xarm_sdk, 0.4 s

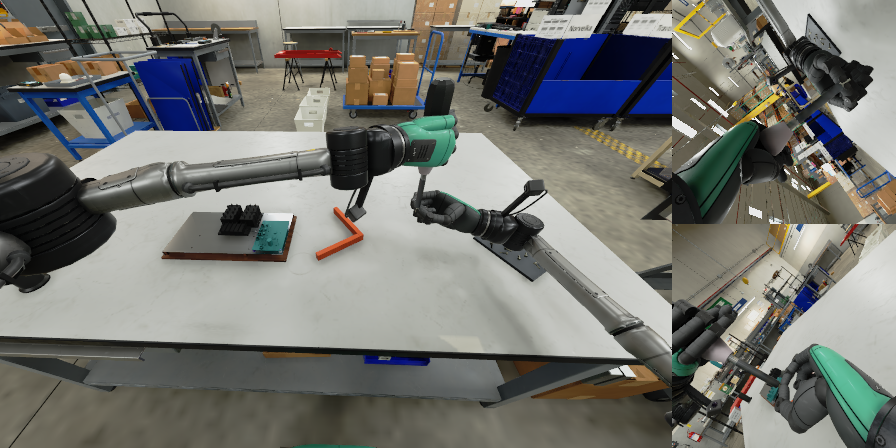R 567 -149 125, -34 94 7, 94 34 0, 0, tips 18 40 106, 20 52 108, 6 44 69, -10 41 62, -21 39 56. L 621 -153 261, 96 -25 -7, 26 96 7, 0, tips 16 -62 116, 22 -47 118, 5 -32 116, -10 -38 75, -22 -36 73. Base. Head 2 29. Camera 201 2 431, 72 2 -69, 3 -100 -1
right.set_servo_cartesian([566.6, -149.2, 125.4, -1.7, -86.1, -68.5])
right.set_gripper_position(0)
right.move_thumb(17.7, 39.9, 106.1)
right.move_index(19.5, 51.7, 107.9)
right.move_middle(6.5, 43.9, 69.3)
right.move_ring(-9.7, 40.6, 61.7)
right.move_little(-21.1, 39.5, 55.8)
left.set_servo_cartesian([621.4, -153.3, 260.9, 135.0, 84.3, 120.2])
left.set_gripper_position(0)
left.move_thumb(15.9, -62.0, 116.3)
left.move_index(22.2, -46.7, 118.2)
left.move_middle(4.5, -32.1, 116.2)
left.move_ring(-9.7, -37.7, 75.5)
left.move_little(-22.4, -36.3, 72.9)
base.move(0.0, 0.0, 0.0)
head.move(1.5, 28.9)

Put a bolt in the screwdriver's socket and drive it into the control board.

right.set_servo_cartesian([566.3, -148.9, 126.0, -1.6, -86.1, -68.6])
right.move_thumb(19.6, 43.9, 104.0)
right.move_index(20.1, 47.7, 105.7)
right.move_middle(6.4, 43.8, 69.1)
right.move_ring(-9.8, 40.6, 61.8)
right.move_little(-21.5, 40.0, 55.2)
left.set_servo_cartesian([619.9, -160.8, 262.9, 130.6, 84.9, 107.9])
left.set_gripper_position(5)
left.move_thumb(24.4, -74.0, 109.0)
left.move_index(19.2, -36.2, 111.9)
left.move_middle(4.2, -31.7, 116.2)
left.move_ring(-9.9, -39.8, 65.9)
left.move_little(-21.2, -39.3, 59.4)
base.move(0.0, -0.1, 0.0)
